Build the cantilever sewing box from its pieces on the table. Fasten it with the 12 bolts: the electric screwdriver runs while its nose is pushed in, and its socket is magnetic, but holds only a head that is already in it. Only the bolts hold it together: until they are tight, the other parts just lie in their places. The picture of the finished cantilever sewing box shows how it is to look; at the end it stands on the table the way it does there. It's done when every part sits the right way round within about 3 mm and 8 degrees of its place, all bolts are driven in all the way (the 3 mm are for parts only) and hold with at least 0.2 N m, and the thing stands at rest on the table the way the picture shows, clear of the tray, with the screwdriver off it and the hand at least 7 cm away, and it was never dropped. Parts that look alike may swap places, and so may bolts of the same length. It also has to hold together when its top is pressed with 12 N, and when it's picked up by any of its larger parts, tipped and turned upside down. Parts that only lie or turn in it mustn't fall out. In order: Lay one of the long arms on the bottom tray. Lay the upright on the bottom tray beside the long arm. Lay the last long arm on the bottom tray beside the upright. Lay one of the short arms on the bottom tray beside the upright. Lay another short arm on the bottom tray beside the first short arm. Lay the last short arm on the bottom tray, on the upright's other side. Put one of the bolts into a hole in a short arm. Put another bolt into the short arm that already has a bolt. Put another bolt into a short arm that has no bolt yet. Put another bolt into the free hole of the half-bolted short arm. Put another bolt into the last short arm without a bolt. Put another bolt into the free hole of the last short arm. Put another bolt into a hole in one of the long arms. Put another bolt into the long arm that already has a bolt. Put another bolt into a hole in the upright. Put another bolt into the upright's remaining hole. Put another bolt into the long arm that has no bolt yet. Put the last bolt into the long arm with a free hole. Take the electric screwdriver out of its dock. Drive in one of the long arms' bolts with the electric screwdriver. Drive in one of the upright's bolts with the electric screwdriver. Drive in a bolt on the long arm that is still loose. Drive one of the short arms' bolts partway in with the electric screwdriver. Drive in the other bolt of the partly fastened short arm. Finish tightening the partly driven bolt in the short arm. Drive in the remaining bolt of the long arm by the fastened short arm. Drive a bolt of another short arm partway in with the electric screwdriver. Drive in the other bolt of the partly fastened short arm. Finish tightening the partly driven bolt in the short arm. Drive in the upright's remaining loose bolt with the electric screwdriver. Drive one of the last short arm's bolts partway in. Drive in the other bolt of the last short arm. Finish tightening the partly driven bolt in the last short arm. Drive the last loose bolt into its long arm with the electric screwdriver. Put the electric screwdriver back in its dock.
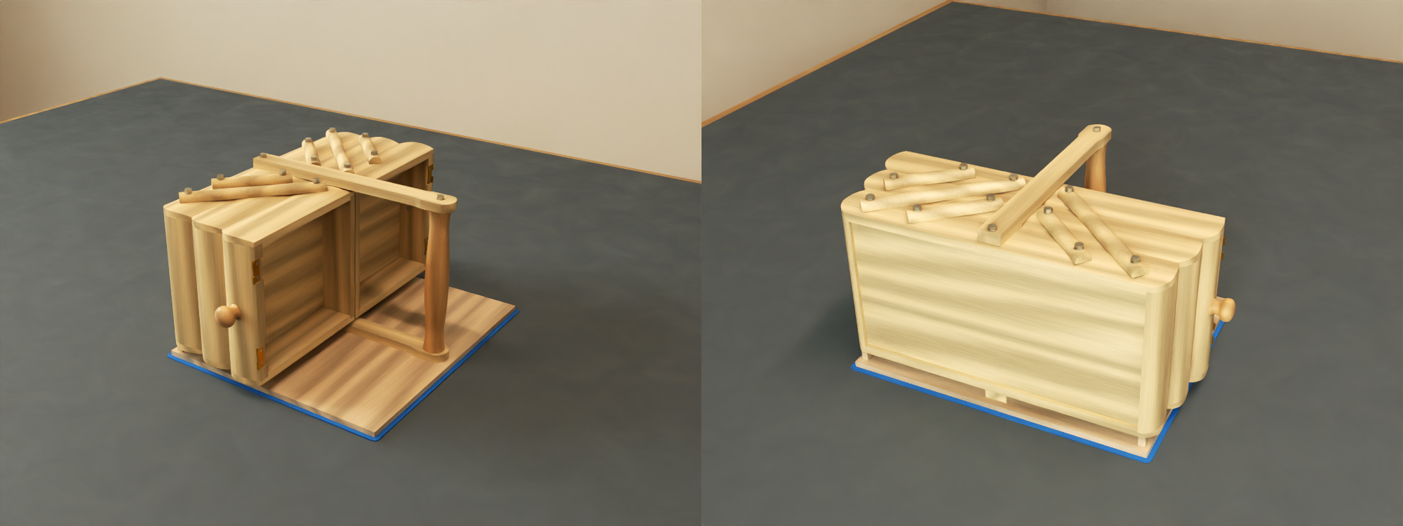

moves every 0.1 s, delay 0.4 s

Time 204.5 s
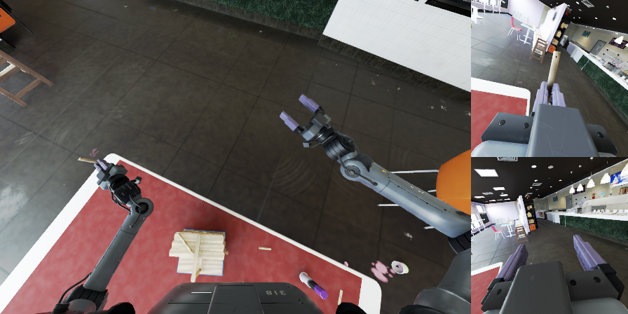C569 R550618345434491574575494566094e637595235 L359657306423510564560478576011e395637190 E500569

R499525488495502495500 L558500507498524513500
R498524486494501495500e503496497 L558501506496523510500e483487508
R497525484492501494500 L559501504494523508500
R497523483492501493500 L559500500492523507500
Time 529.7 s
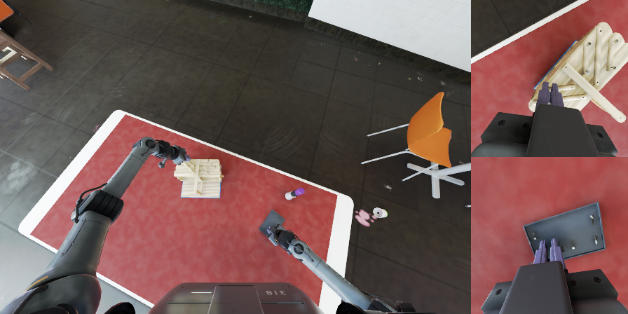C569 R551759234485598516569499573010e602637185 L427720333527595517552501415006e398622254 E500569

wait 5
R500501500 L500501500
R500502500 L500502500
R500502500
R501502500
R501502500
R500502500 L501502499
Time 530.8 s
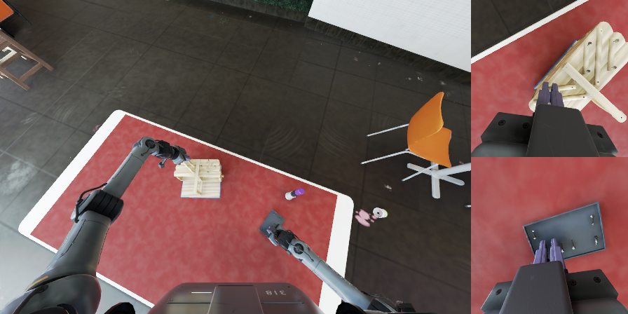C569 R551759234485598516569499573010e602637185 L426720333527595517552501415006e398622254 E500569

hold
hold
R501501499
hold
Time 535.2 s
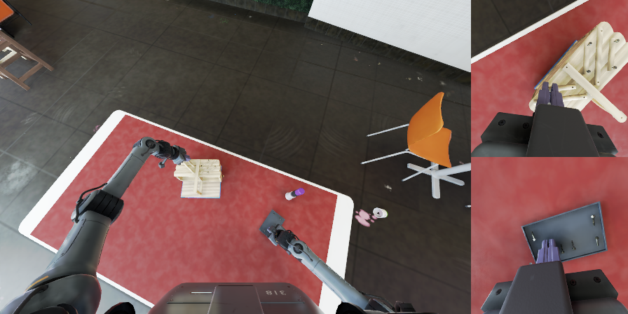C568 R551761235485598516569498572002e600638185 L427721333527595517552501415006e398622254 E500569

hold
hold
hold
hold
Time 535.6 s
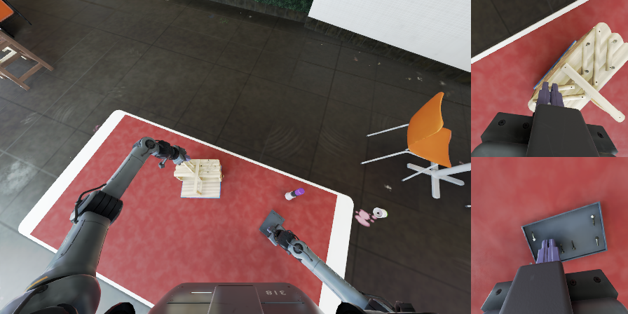C569 R551761235485598516569499572002e600638185 L427720332527595517552501415006e397622254 E500569

hold
hold
hold
hold
L499501501
L499502501
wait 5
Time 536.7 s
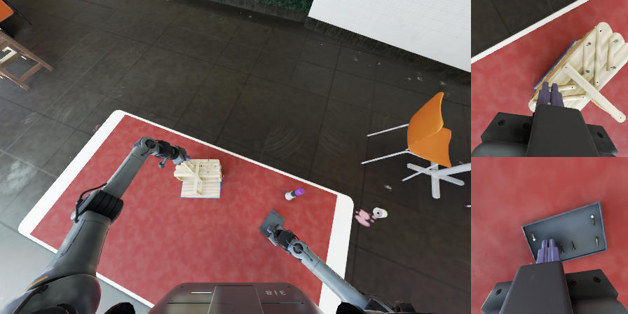C569 R551761235485598516569499572002e600638185 L427720333527595517552501415006e398622254 E500569

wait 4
L500501500
L500502500
L500503500
hold
L500502499
L500502499
L500502500
L500502500
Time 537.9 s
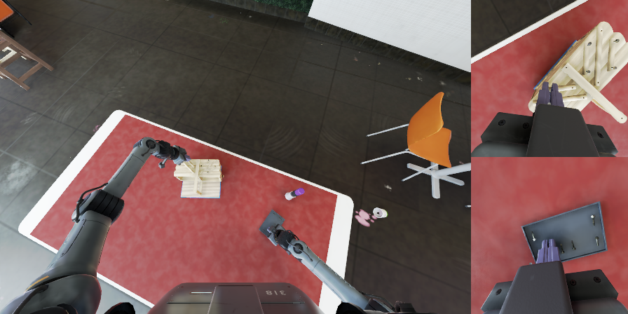C569 R551761235485598516569499572002e600638185 L427721333527595517552501415006e398622255 E500569

hold
L500502500
L500502500
hold
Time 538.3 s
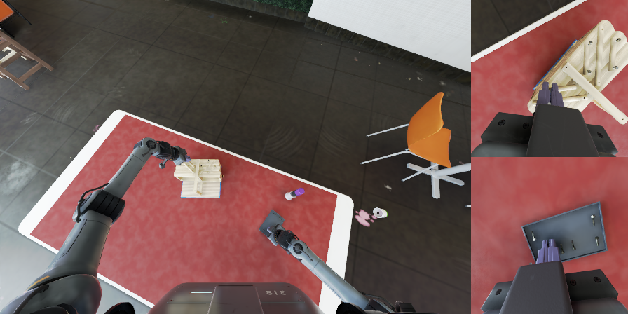C569 R551761235485598516569499572002e600638185 L427722332527595517552501415006e399623255 E500569

L499501499
hold
hold
L500501499
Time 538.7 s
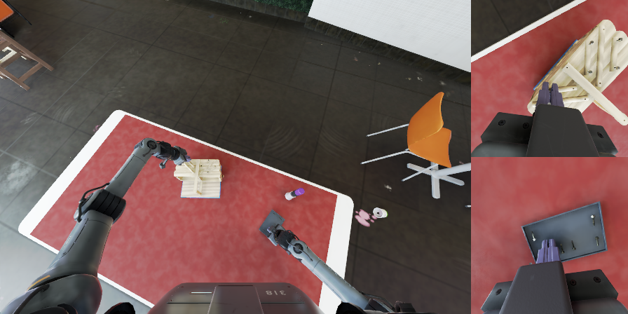C569 R551761235485598516569499572002e600638185 L427723333527595517552501415006e399623255 E500569

hold
Le504505498
hold
hold
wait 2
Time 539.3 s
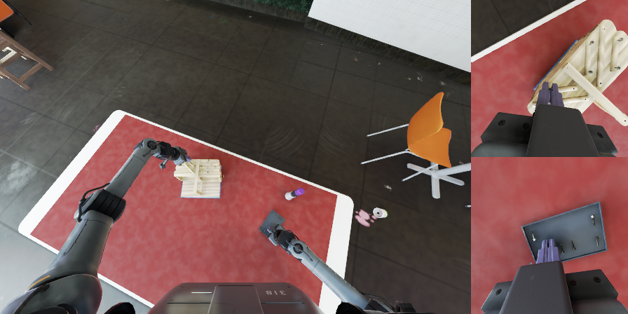C568 R551761235485598516569499572002e600638185 L427723333527595518552501415006e399623255 E500569

hold
hold
L500501499499500500514
L500501499499500500507
L500501499500500500500
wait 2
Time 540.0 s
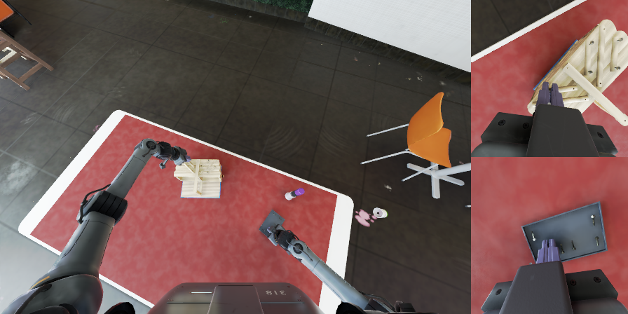C568 R551761235485598516569499572002e600638185 L427723333527595517552501415006e400624254 E500569

hold
hold
hold
hold
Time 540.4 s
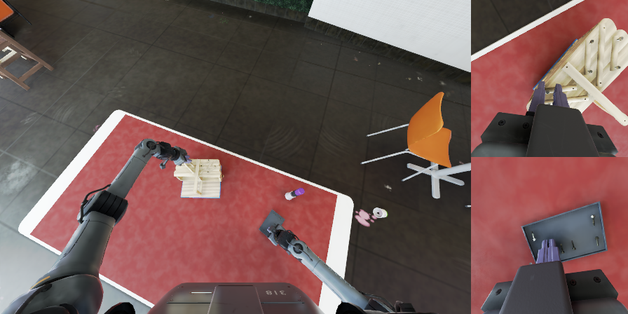C569 R551761235485597516569498572002e600638185 L427723332527595517552501415016e400624254 E500569

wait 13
R501496500500501501500 L500496500
R501489501501502502500 L501490500501501499500
R499478508503507507500 L505484497503502498500
R495470517505513513500 L511478494505504496500
R494468528507518518500 L520475490507507494500
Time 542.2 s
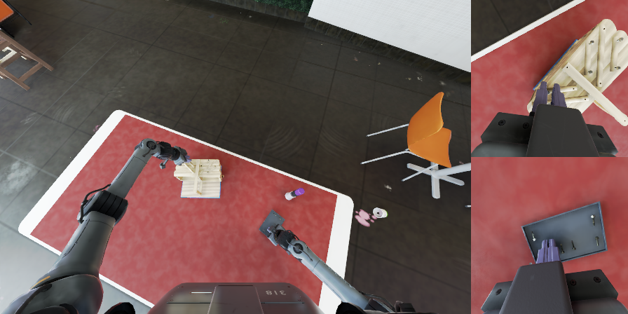C569 R551761235485597516569499572002e600638185 L427723332527595517552501415013e400624254 E500569

R492469538508522522500 L528473488509509493500
R493470543506523523500 L532472486511510492500
R494470544503523522500 L533472486511511490500
R492469544501523521500 L533472486511511490500
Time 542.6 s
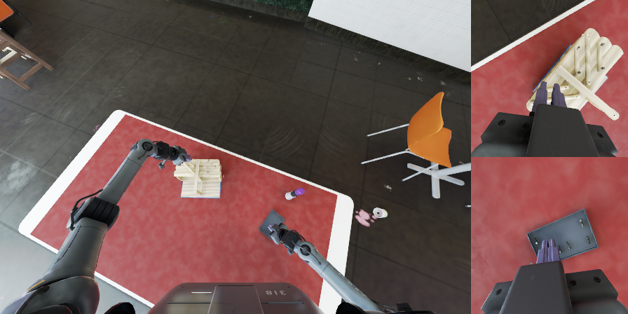C569 R550750240474594524578506562002e604634181 L431715331532592521548504413013e395624249 E500569

R488468544500522521500 L534471486511511491500
R483469542498521521500 L534472485511511491500
R481469540496520521500 L534472486512511491500
R479469540495519520500 L534472485512511491500
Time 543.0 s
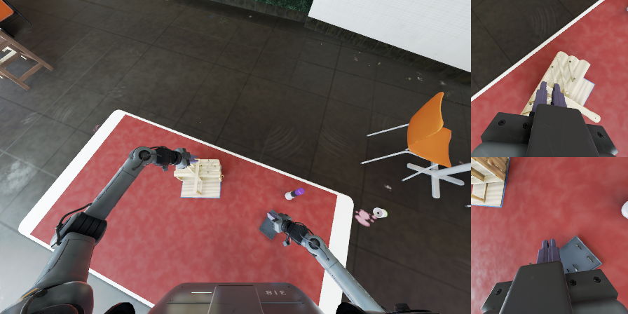C569 R546737258457580542589531532002e604633178 L445702325546584530535513407013e387625238 E500569

R479469541494518519500 L534472484511511490500
R478468540493518519500 L533472484511510490500
R478468537491517518500 L532471484511510491500
R475467533490516517500 L531472483511511491500
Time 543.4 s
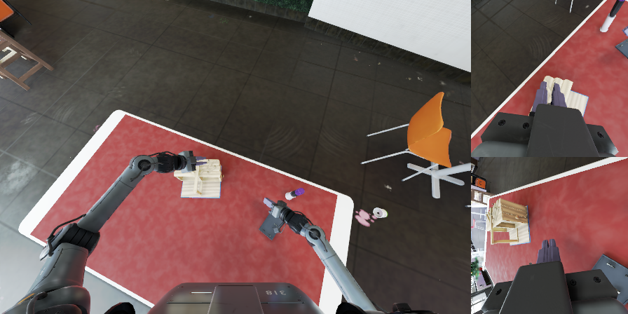C569 R538722277449567553580559502002e597637178 L460690319561571535522527406013e384626231 E500569

R473465531489516516500 L531472484511511491500
R471464528488516515500 L531475484511510492500
R471463525486516514500 L530477485510509492500
R471462520484516512500 L527483489508508493500
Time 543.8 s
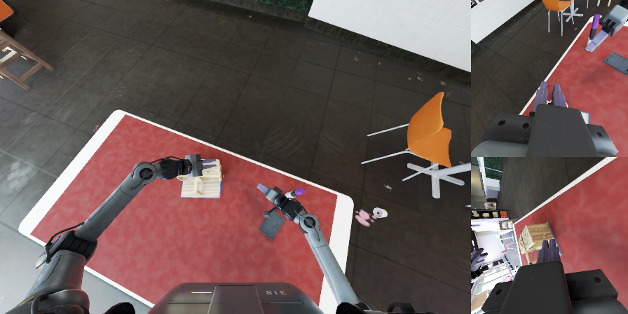C569 R528708294446560559558577475002e587643183 L475677312575556534512540409013e383627225 E500569

R471460516483516510500 L522490495506506495500
R472461512482516508500e464505518 L517497500504504497500
R474466509481515506500 L513503503
R480474506484511503500 L510505503
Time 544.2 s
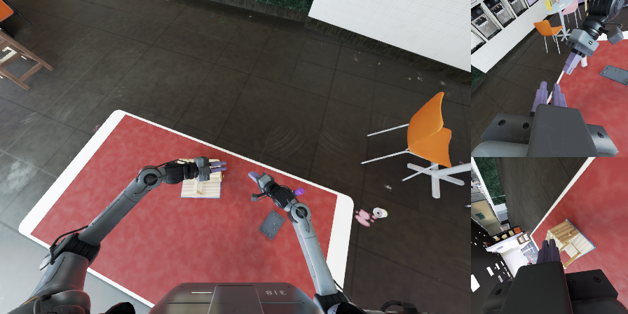C569 R515692305448561560531579447002e573647188 L488666306586541530504553415013e384629224 E500569

R487483504489507502500 L506505503
R494493502494504501500
R498498501 L501501500
hold
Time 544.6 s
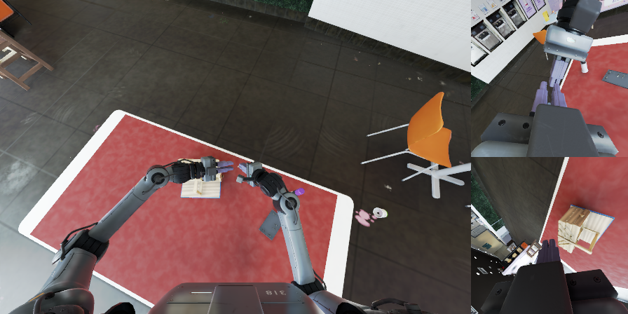C569 R503675311454571554508563423002e556650195 L495665306589537528502557418013e388631226 E500569

hold
hold
hold
hold
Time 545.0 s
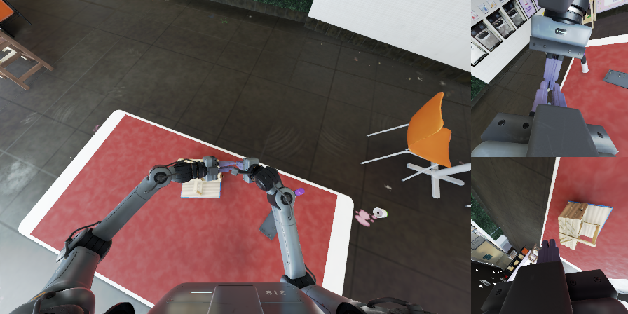C569 R501672311456575550503557418002e549649199 L496666307589537528502557418013e390632227 E500569

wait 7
L501500500
L503502501
L505504502
L507505503
L507506503
L505504502
L503502501
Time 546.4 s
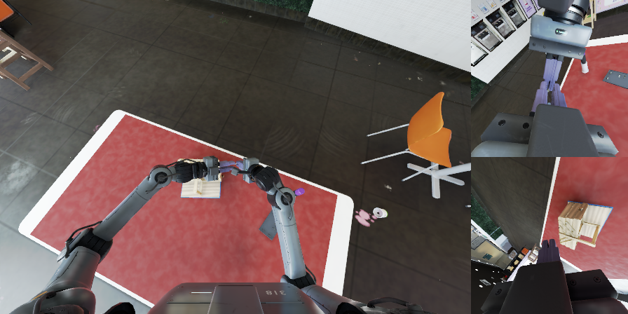C569 R501672311456575550503557418002e549649199 L497667307589537528502557418013e390632227 E500569

L501501501
hold
hold
hold
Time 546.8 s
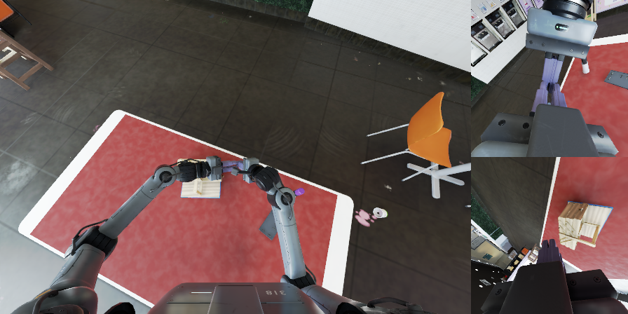C569 R501672311456575550504557418002e549649199 L500669308589537528502557418013e393634228 E500569

hold
hold
hold
hold
hold
hold
L500500500500500500487
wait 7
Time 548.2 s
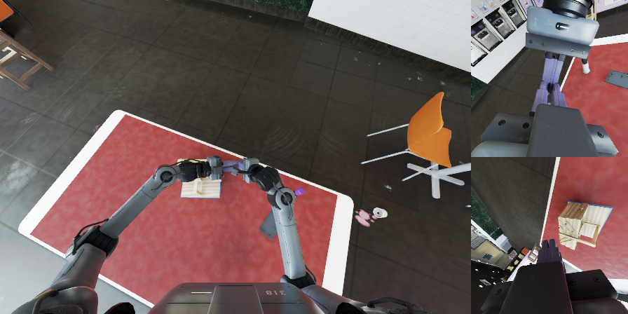C569 R501672311456575550503557418002e549649199 L500669308589537528502557418013e393634229 E500569

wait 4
R500500500500500500514
R500500500500500500508
hold
hold
R500500500
hold
R500500500
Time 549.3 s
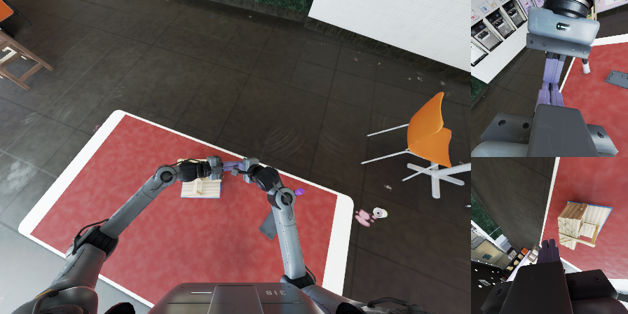C569 R501673311456575550504557418002e549649199 L500669308589537528502557418006e393634229 E500569

hold
hold
hold
hold
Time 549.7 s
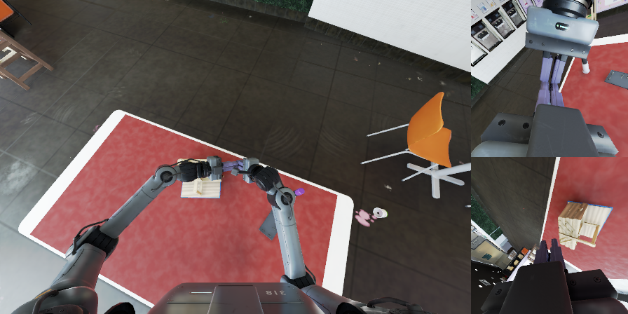C569 R501672311456575550504557418010e549649199 L500669308589537528502557418006e393634229 E500569

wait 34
R501501500 L499500500
R504505501500499499500 L497498499
R508510500501497498500 L493497499499499500500
R515518494502492496500 L488498503497497501500
R520526485503485493500 L484501507496495502500
R521532475505479491500e523501491 L479506514493492504500
R520535467506475489500 L475512521491490506500
R521534464506473487500 L475515525489488506500
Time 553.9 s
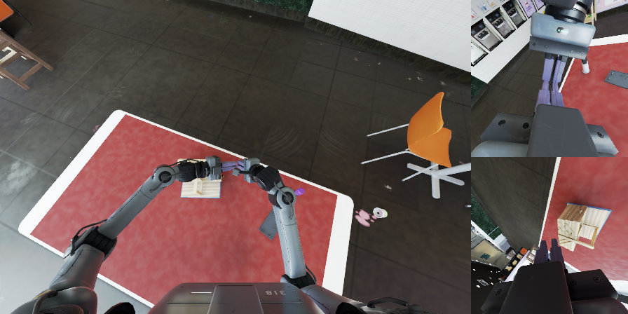C569 R502675312456575549506557418010e550649199 L498668308588537528503557418006e392633228 E500569

R521531466505473487500 L475516527488487507500
R521530466505473488500 L473517526488486507500
R521531467506473488500 L472518525488486507500
R521532466506473488500 L471521521487486508500
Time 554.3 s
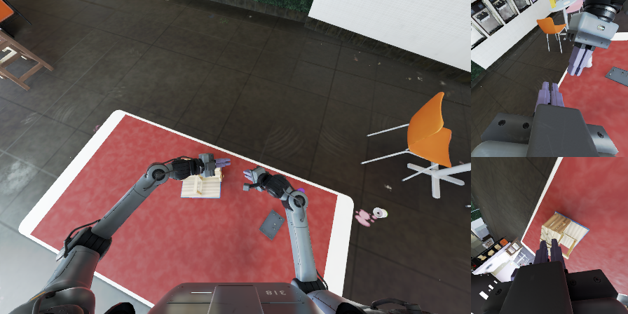C569 R511688301453578542537560429010e559650195 L489671314583545534509548413006e390631228 E500569

R521532467506474488500 L470521519487486508500
R521533468506474488500 L468522516488486507500
R522535466505474487500 L466523513488486507500
R523535466506474487500 L466523511488486508500
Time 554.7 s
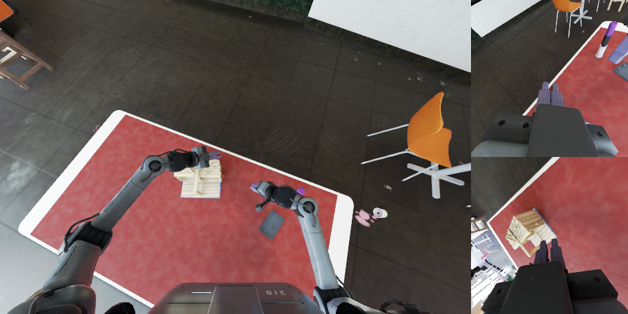C568 R521702286454583530572555458010e575648191 L477679325570559540524533409006e390630233 E500569

R523534466506473487500 L467523508488487508500
R523532465506473488500 L467524502487487507500
R523531466506474488500 L467525496487486507500
R523531465506474487500 L470526491488486508500
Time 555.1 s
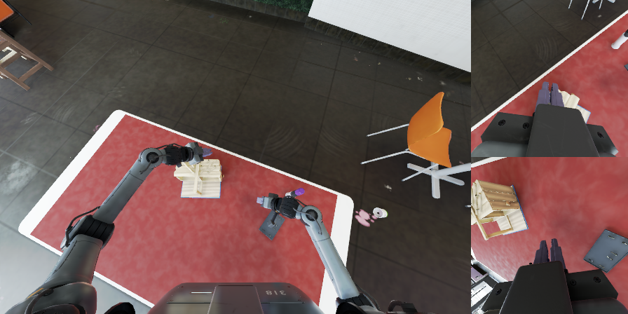C569 R531717271460589521591542496010e590643187 L463689331555573540541519411006e391629237 E500569

R523531467506473487500 L473526488489487508500
R522530469505475488500 L478525487490489506500
R521528473505478489500 L483524487491491505500
R515525480504483492500 L489519489494493504500
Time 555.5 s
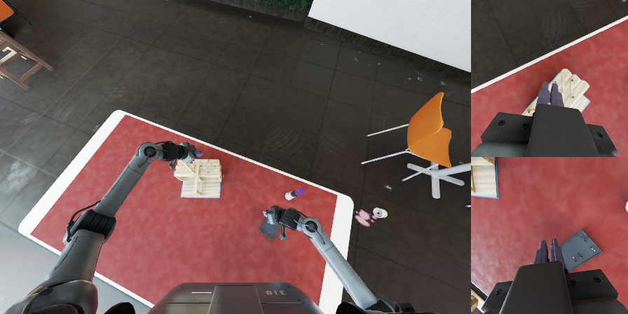C568 R542732256470594515590523537010e601637185 L448699332538586534557507418006e392628241 E500569

R510521488503490495500 L494514492497496502500
R504515495501495498500 L497509496498498501500
R501510499 L499505499
hold
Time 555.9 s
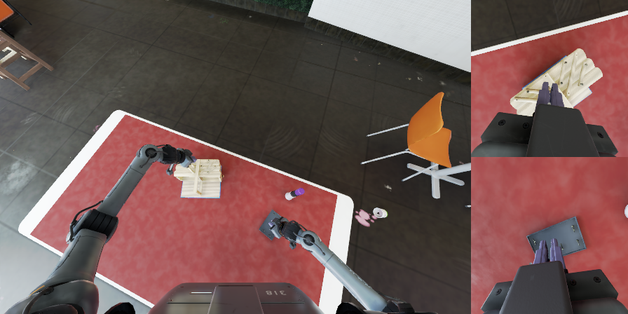C569 R552745242482597514572503569010e608633186 L438711327525593526570501429006e394629241 E500569

hold
hold
R500500500
hold
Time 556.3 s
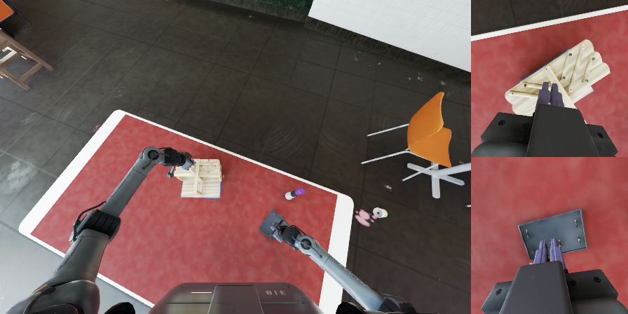C569 R555753239485598515565499576010e608634187 L436715324522595523573500432006e395630241 E500569

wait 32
R500501500 L500501500
R500504500 L500502500
R500506499 L500503500
R500506499 L500503500
R500506500 L501503500
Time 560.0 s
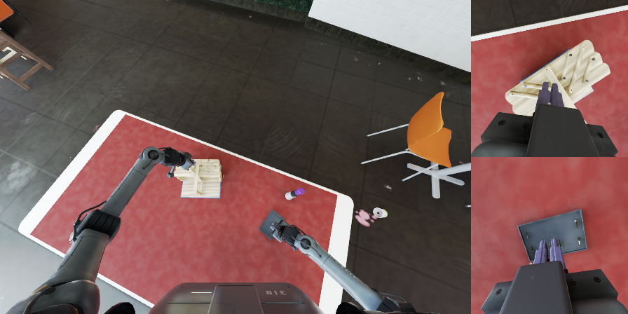C569 R555753239485598515565499576010e607634187 L436715324522595523573500432006e395630241 E500569

R500506500 L501503500
R499506500 L500503500
R499506499 L500504500
R500506500 L501504500
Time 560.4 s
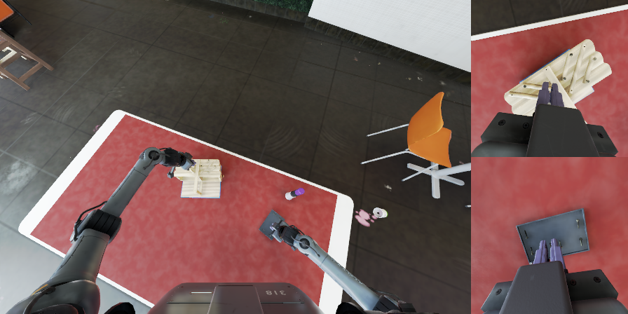C569 R555755239485598515565499576010e606635188 L437716324522595523573500432006e395630241 E500569

R501505500 L501503500
R500504500 L500503500
hold
hold
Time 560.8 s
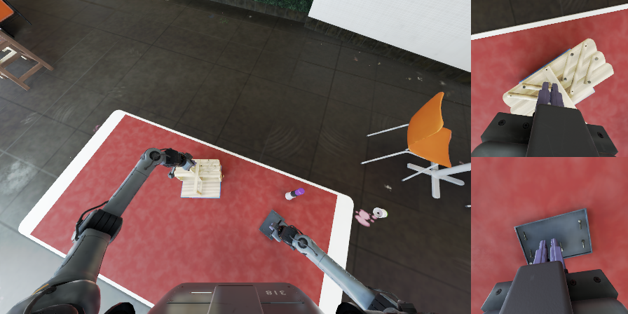C569 R555758239484598515565499576010e605636188 L437718324522595523573500432006e396630241 E500569

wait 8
L500501500
L500502500
L500503500
hold
L501501500
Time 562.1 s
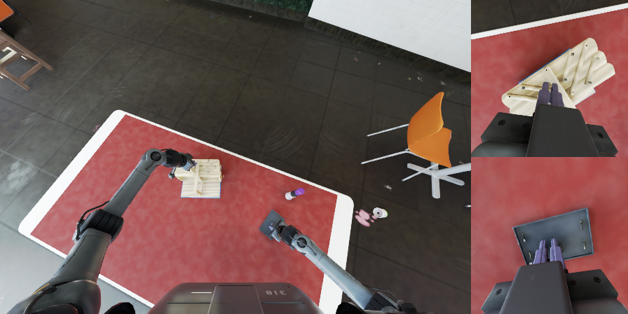C569 R555759239485598515565499576010e604637189 L437719324522595523573500432006e396630241 E500569

L501501500
L500501500
hold
hold
